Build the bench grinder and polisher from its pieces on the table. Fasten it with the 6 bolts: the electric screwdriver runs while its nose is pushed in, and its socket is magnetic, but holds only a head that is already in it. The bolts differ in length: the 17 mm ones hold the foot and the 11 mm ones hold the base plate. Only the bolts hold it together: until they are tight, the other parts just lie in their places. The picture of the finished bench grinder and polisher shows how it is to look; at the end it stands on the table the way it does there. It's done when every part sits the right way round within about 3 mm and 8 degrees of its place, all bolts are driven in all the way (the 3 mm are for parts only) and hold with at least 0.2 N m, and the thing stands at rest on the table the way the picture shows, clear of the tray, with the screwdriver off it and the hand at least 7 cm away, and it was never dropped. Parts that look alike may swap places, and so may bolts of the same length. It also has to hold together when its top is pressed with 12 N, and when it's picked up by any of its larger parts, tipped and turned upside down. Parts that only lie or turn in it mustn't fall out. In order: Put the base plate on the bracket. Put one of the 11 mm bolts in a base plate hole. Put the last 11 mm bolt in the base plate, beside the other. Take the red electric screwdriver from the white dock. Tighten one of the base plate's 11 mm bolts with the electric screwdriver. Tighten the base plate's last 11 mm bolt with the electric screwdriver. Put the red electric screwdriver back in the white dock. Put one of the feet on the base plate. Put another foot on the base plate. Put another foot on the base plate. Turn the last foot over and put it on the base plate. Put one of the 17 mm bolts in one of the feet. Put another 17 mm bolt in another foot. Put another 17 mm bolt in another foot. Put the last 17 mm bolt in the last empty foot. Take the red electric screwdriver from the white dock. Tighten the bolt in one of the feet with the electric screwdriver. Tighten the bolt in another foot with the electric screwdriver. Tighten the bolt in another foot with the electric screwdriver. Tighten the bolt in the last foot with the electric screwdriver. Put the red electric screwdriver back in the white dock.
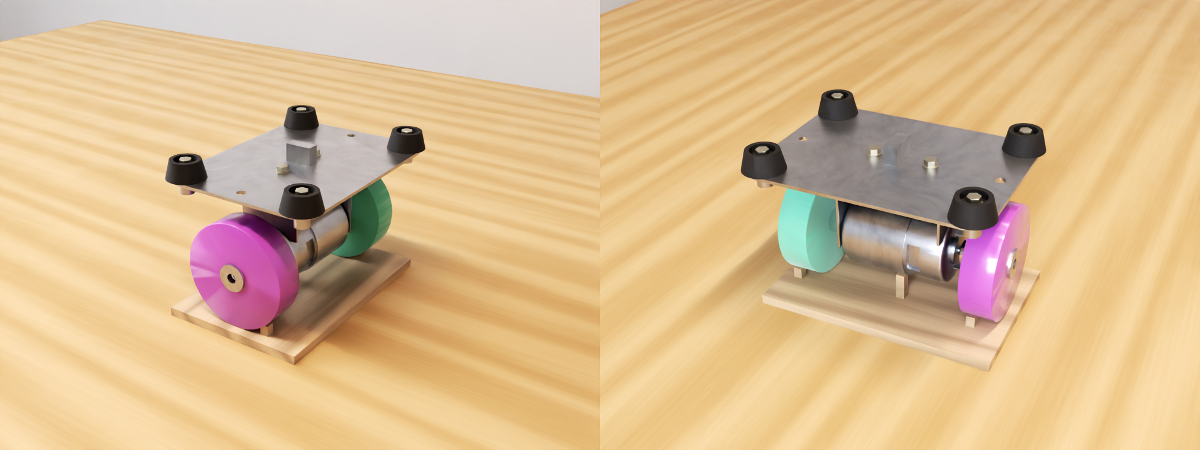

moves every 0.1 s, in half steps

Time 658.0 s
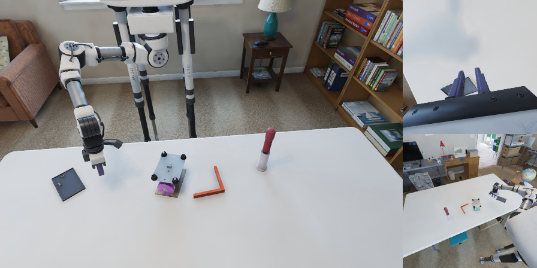C544 R393691396489599496547501412024e366605478

R407524518504468494500
R407524518504468494500
R407526518504468494500
R404530519504468496500
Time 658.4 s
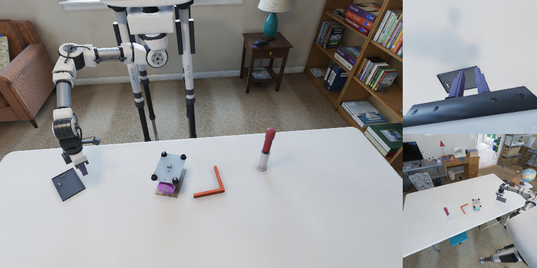C544 R372696400495600497567501426024e360611487

R404532519504468496500
R407532518504468496500
R413532516504470496500
R427530513504474498500
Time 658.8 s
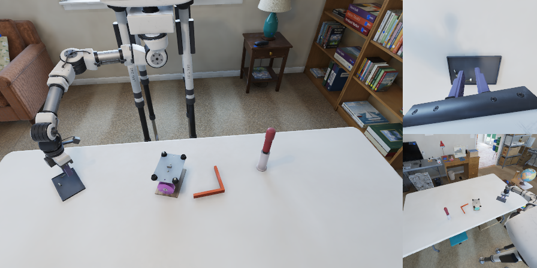C544 R352703404499600499583501444024e358619491

R441528510504480498500
R460522505502486500500
R476516504500492500500
R488510501500496500500
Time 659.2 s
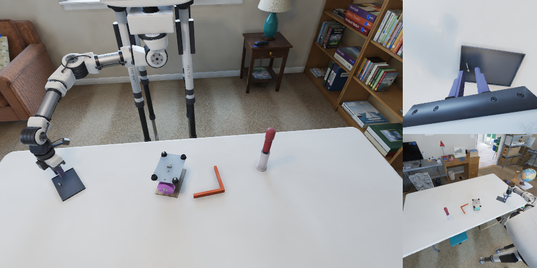C544 R343708405500600501589501454024e358623490

R494506500
R500504500
hold
R500502500
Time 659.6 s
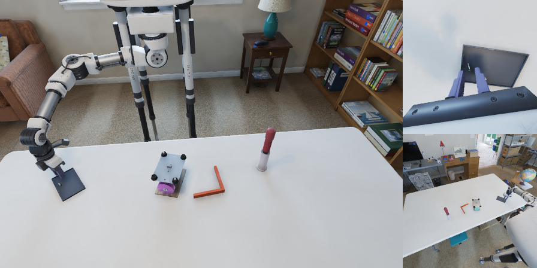C544 R342709406500600501589501454024e358624490

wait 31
R500500500500500500488
hold
R500502500
R500506500
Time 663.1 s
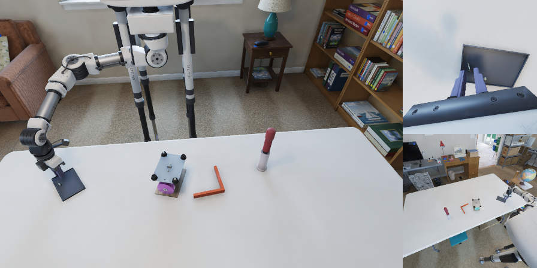C544 R342709405500600501589501454013e358624490

R500512500
R500514500
R500512500
R500508500
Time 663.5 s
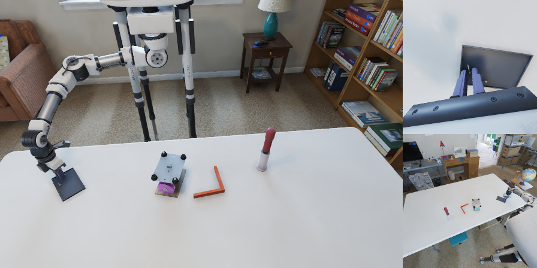C544 R342712405500600501589501454012e358626490

R500506500
R500504500
R498504500
hold
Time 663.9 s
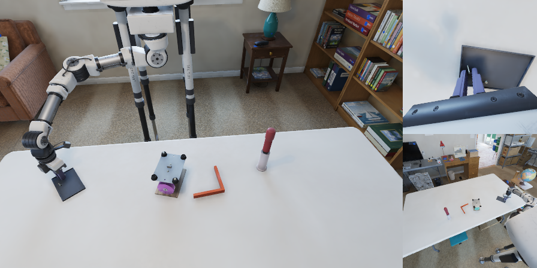C544 R342713405500600501589501454012e358626489

R500500500
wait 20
R500500500500500500488
hold
hold
hold
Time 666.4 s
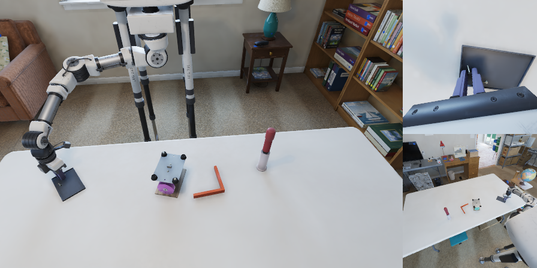C544 R342713405500600501589501454009e358626489

hold
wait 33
R502496500
R508490501500502500500
R518484499500508500500
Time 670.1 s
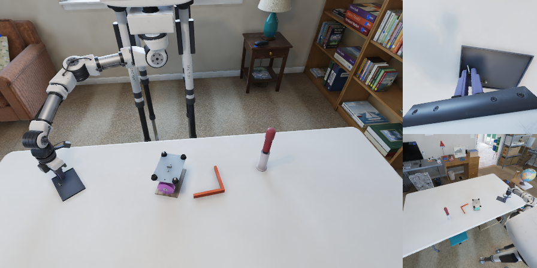C544 R343712405500600501588501453008e358626490

R536480498500514500500
R554476498500522500500
R570478497502528500500
R584484498502534500500
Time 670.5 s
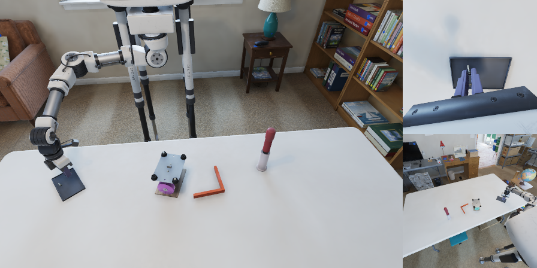C544 R351708405499600501582501442008e358621490

R592492498500538500500
R594496499500538498500
R594504499500538498500
R594510499500538498500
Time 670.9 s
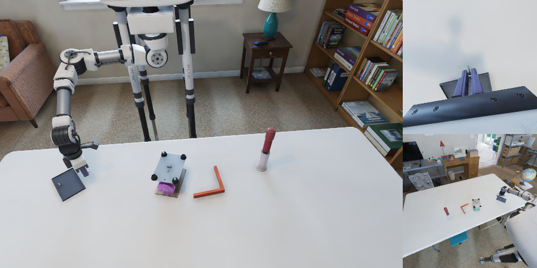C544 R374706405500600501560501420008e360617488

R588516498500536500500
R578522497500532500500
R562524498500526500500
R544522501500518498500
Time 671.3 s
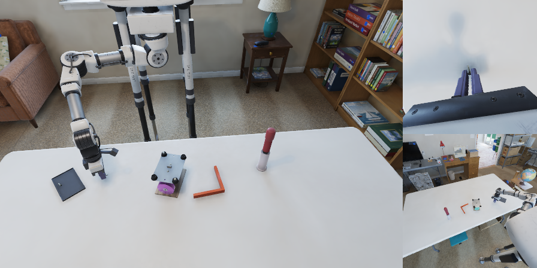C544 R391711404500600502539502408008e362618482

R526514500500510498500
R512510499498506500500
R504506498
R500504500500500500500
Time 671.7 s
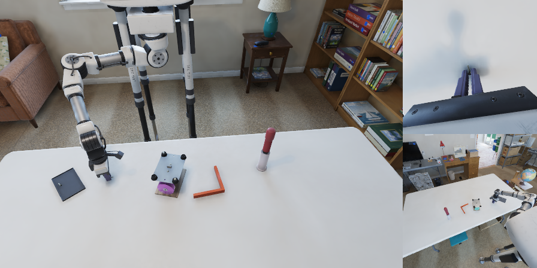C544 R395713404500600501534501406008e363619481

hold
R500500500500500500515
R500500500500500500507
hold
hold
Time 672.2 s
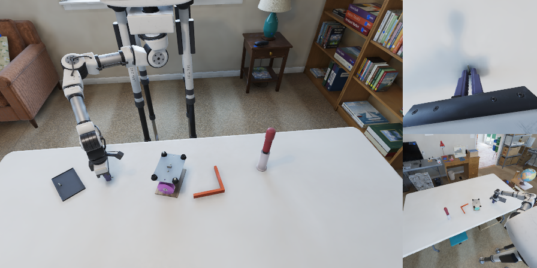C544 R395713404500600501534501406008e363619480

hold
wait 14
R500500500500500500504
R500500500500500498500
R502500500502500494500
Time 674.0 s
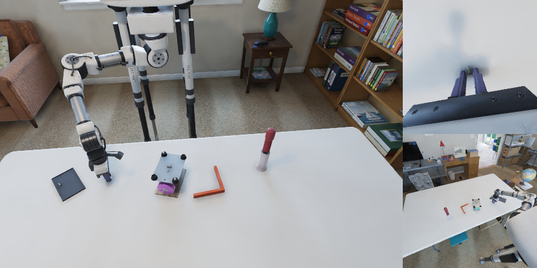C544 R395713404501600501534501406019e363619481

R502498500505500490500
R502496500505500484500
R502496500508500476500
R502496502510500471500
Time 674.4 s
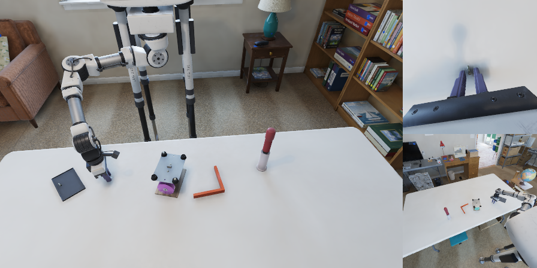C544 R395713404510599505534501406019e362623482

R504496502512500469500
R504496502512500467500
R504494500512500465500
R502496500512500465500
